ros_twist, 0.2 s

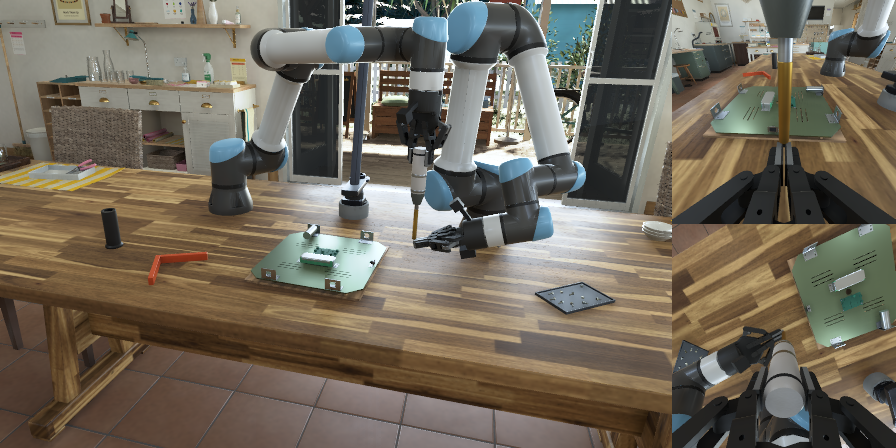R 367 241 1067, 1 -1 -100, -42 -91 0, 35. L 369 265 847, 0 -96 -29, -100 0 0, 2. Camera 1522 347 1338, -90 -24 -37, -26 96 1

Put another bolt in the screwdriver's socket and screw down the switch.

right_twist: {linear: {x: 0.001, y: 0.001, z: -0.003}, angular: {x: 0.01, y: 0.00, z: -0.69}}
right_gripper: {position: 0.023}
left_twist: {linear: {x: 0.002, y: 0.002, z: 0.010}, angular: {x: 0.27, y: -0.01, z: 0.00}}
left_gripper: {position: 0.000}
